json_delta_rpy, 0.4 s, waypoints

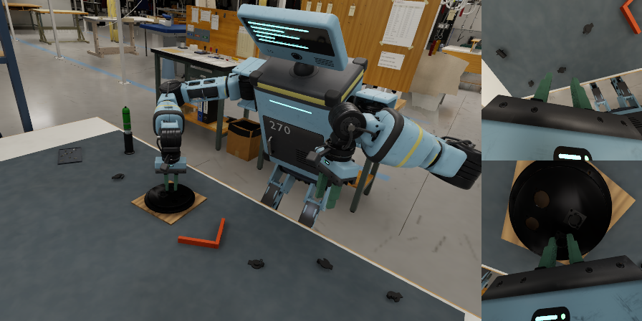R 456 -291 808, 0 0 -100, 74 -67 0, 21. L 448 289 1047, 0 0 -100, -50 -86 0, 36. Base. Camera 1098 475 1466, -72 -51 -47, -61 78 10

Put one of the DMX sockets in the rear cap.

{"right": {"position": {"x": -0.8, "y": 1.1, "z": -4.7}, "rotation": {"roll": 0.1, "pitch": 0.1, "yaw": 0.0}, "grip": 0.00}, "left": {"position": {"x": -0.1, "y": 0.3, "z": -0.1}}, "base": {"forward": 0.0, "left": -0.1, "turn_left": 0.0}}
